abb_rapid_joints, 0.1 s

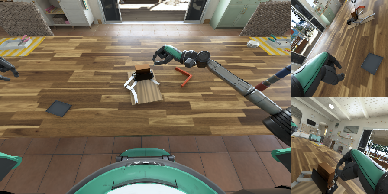R joints 50 47 -49 95 113 -26 -33, 583 -62 177, 18 68 -71, 65 46 60, 0, tips 15 37 124, 16 59 125, 6 45 63, -10 43 56, -22 42 51. L joints 44 77 -18 58 105 -87 -70, 457 597 193, 0 1 -100, -72 69 1, 7, tips 14 -31 124, 16 -63 125, 7 -43 74, -10 -40 66, -21 -39 59. Torso joints 231. Base. Head -1 49. Camera 136 -1 508, 54 -1 -84, -1 -100 0
T_ROB_R: MoveAbsJ [49.9,47.2,-49.1,95.1,113.0,-26.4,-33.0], vmax, fine, tool0;
T_ROB_R: g_MoveTo 0.1;
T_ROB_R: Set_thumb [15.4,37.0,123.8];
T_ROB_R: Set_index [15.7,59.0,125.0];
T_ROB_R: Set_middle [6.1,45.2,62.8];
T_ROB_R: Set_ring [-9.7,42.9,56.5];
T_ROB_R: Set_little [-21.7,41.8,51.4];
T_ROB_L: MoveAbsJ [43.9,76.7,-17.6,57.7,105.3,-86.8,-69.7], vmax, fine, tool0;
T_ROB_L: g_MoveTo 7.0;
T_ROB_L: Set_thumb [14.5,-31.2,124.2];
T_ROB_L: Set_index [15.5,-62.9,125.1];
T_ROB_L: Set_middle [6.7,-43.5,73.7];
T_ROB_L: Set_ring [-9.8,-40.3,65.9];
T_ROB_L: Set_little [-21.2,-38.8,59.3];
Set_torso [230.6];
Set_base [0.0,0.0,0.0];
Set_head [-0.7,48.9];

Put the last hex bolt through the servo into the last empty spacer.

T_ROB_R: MoveAbsJ [46.4,45.2,-47.4,90.7,115.5,-25.8,-33.7], vmax, fine, tool0;
T_ROB_R: g_MoveTo 0.0;
T_ROB_R: Set_thumb [16.3,43.8,121.4];
T_ROB_R: Set_index [16.8,51.2,122.6];
T_ROB_R: Set_ring [-9.8,42.8,56.7];
T_ROB_R: Set_little [-21.5,41.8,51.3];
T_ROB_L: MoveAbsJ [44.1,76.5,-17.7,57.5,105.1,-87.0,-69.8], vmax, fine, tool0;
T_ROB_L: g_MoveTo 7.2;
T_ROB_L: Set_thumb [14.6,-31.0,124.3];
T_ROB_L: Set_index [15.4,-62.7,125.0];
T_ROB_L: Set_middle [6.7,-43.6,73.7];
T_ROB_L: Set_ring [-9.9,-40.4,66.0];
T_ROB_L: Set_little [-20.7,-39.0,58.6];
